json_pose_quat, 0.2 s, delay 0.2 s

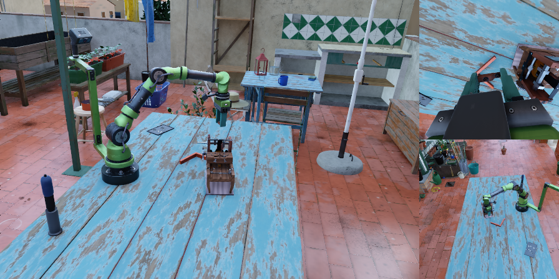R 493 -99 213, -1 0 -100, -25 -97 0, 45. Camera -461 -1364 811, 53 75 -40, 83 -56 4
{"arm": {"position": [0.493, -0.099, 0.213], "rotation": [0.001, 0.992, -0.124, -0.004], "gripper": 0.045}}

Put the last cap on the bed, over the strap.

{"arm": {"position": [0.468, -0.182, 0.237], "rotation": [0.005, 0.974, -0.225, -0.004], "gripper": 0.035}}
